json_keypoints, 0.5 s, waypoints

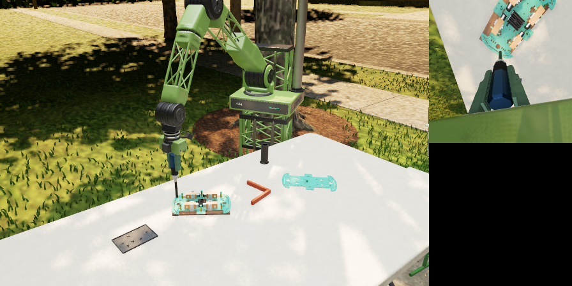R 885 -59 953, 0 0 -100, 22 98 0, 28. Base. Camera 1951 667 1641, -81 -41 -41, -44 90 -2
{"arm": {"points": [884.2, -59.0, 1073.0, 879.5, -82.5, 953.1, 889.8, -36.0, 953.0]}, "base": [0.0, 0.0, 0.000]}

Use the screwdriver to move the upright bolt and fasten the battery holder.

{"arm": {"points": [844.2, -0.6, 1078.0, 841.0, -17.9, 958.1, 848.6, 16.2, 958.0]}, "base": [-0.2, 0.1, 0.000]}
